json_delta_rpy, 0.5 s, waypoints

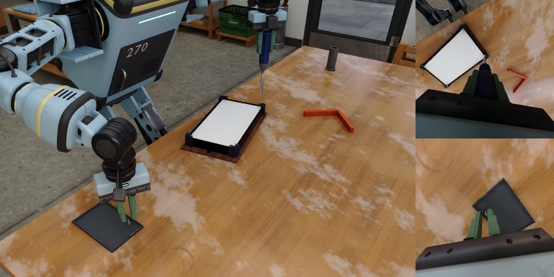R 498 -482 41, 0 0 -100, -49 -87 0, 14. L 471 182 245, 1 -1 -100, 61 80 0, 30. Base. Camera 1008 -854 645, -50 67 -55, 80 60 0

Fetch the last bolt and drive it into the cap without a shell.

{"right": {"position": {"x": 0.5, "y": -1.6, "z": -23.5}, "rotation": {"roll": 0.0, "pitch": 0.0, "yaw": -2.8}}, "left": {"position": {"x": -0.3, "y": -0.1, "z": 0.7}, "grip": 0.00}, "base": {"forward": 0.0, "left": 0.2, "turn_left": 0.0}}
